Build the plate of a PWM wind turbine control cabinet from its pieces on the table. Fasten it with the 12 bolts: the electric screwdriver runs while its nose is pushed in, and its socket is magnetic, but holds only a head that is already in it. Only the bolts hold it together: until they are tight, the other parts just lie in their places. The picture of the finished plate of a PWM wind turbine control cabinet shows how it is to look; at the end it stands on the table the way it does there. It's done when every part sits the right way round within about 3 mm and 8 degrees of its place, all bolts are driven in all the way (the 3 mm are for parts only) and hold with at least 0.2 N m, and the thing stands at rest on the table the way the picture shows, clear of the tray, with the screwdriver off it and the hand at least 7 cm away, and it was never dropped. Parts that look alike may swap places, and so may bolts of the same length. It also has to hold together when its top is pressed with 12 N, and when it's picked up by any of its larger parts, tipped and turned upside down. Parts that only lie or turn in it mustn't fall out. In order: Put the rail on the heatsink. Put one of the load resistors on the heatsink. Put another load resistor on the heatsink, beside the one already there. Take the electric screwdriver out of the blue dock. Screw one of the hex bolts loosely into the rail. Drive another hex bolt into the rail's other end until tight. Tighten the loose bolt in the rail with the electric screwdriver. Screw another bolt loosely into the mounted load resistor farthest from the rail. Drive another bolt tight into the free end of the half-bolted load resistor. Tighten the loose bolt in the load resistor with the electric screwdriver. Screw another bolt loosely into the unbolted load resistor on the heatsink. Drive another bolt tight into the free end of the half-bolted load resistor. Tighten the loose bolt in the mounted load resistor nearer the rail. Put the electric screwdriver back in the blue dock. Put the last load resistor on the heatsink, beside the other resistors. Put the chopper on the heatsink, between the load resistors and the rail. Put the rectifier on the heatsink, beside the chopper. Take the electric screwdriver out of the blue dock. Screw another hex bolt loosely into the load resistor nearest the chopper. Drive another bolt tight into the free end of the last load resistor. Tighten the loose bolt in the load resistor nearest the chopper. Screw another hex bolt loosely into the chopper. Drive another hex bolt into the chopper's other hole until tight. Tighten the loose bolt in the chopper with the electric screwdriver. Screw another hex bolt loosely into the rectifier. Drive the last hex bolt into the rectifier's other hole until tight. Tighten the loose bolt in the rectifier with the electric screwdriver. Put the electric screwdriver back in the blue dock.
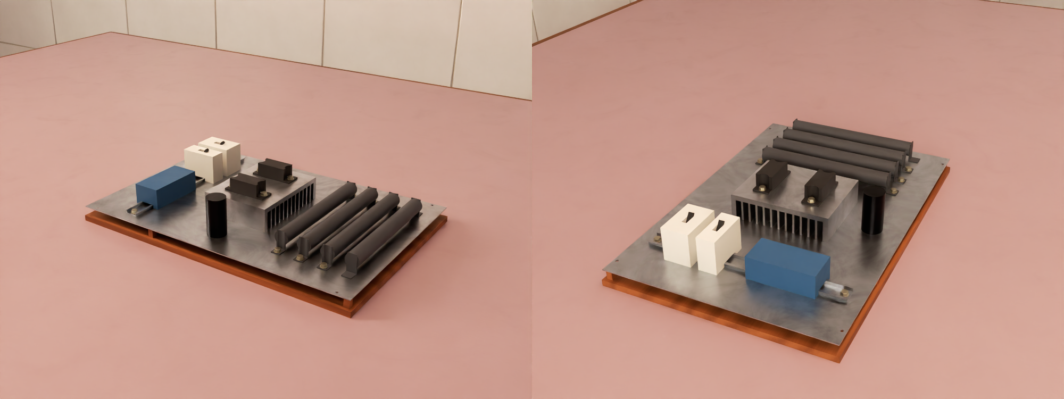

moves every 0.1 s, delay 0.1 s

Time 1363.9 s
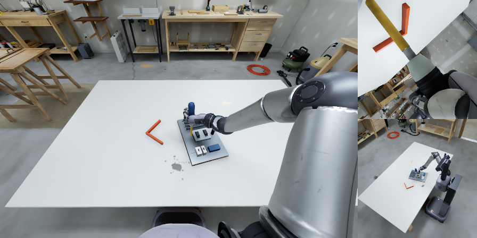C550 R516616355475517595407522472000t514555598i518560605m504532602r489549602e563536287 E500550

R548503481491511493500
R553504495491512494500m500497499
R553504509491512494500
R549503520491511494500
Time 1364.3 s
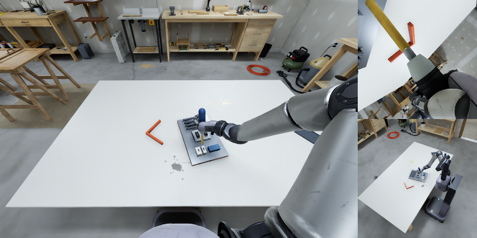C550 R530618347488527596405526481000t514555598i518560605m504531601r489549602e568531280 E500550

R540502524492510495500
R530501524494508496500
R519500517
R510499509498503499500
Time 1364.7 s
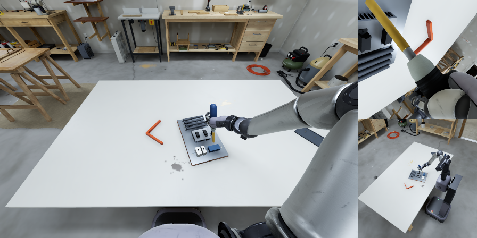C550 R545619353500535594405530489000t514555598i518560605m504532602r489549602e569530279 E500550

Rt502514491
hold
hold
R499499500t501513492m501496497
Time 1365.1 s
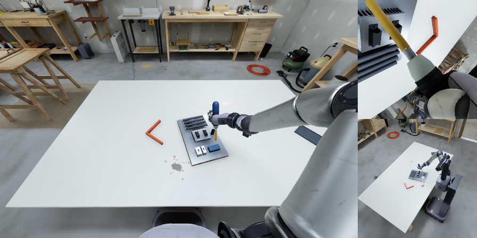C550 R548619356503537593405531491000t514555598i518560605m504532602r489549602e569531279 E500550

hold
hold
Rt502513492
Rm500497499
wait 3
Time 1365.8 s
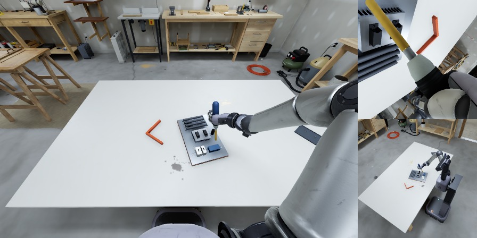C550 R548620356503537593405531491000t514555598i518560605m504532602r489549602e568531280 E500550

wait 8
Rm501496497
R499498500
R499498502500500500500
R500496509503500502500i499493498
R500495519506500503500m500497499
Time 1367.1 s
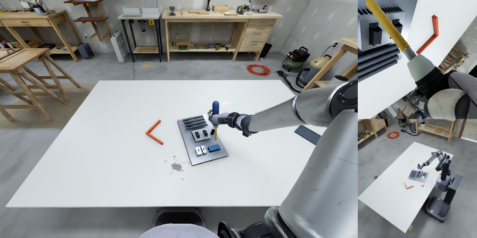C550 R548619357503536593405531491000t514555598i518560605m504531601r489549602e568531280 E500550

R502493529509500505500
R502491536511500506500
R503491539513501507500e511526515
R505491540514501508500
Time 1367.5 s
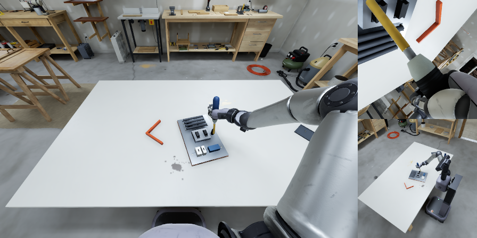C550 R549617366501527596404526494000t514555598i517560604m504532602r489549602e570535283 E500550

R505494539514501507500
R505496537513500507500
R502503529510500505500
R501510519507500504500m501496497
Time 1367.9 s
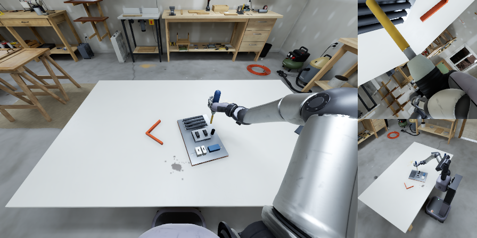C550 R550615379500513599402519498000t514555598i517560604m504532602r489549602e573544288 E500550

R499517509
R498519503
R498517500
R498510499m500497499
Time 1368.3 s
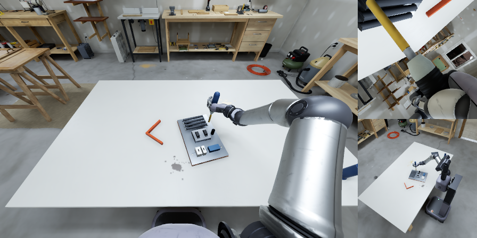C550 R550621383500508600401517499000t514555598i517560604m504531601r489549602e573552292 E500550

R498505498t503514491
hold
hold
Rt502513492m501495497
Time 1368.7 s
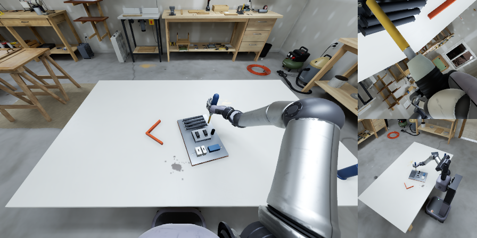C550 R550623382500508600401517499000t514556598i517560604m504532602r489549602e572554294 E500550

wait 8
R499500499
R498502499
R498504499
R497506499
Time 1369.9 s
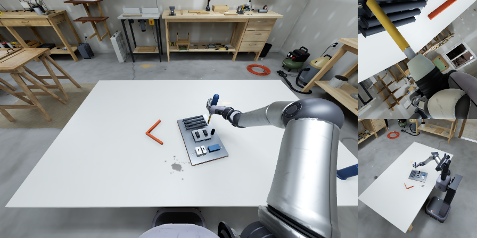C550 R550624382500508600401517499000t514555598i517560604m504532602r489549602e572555294 E500550

R497506498
R498506498
hold
hold
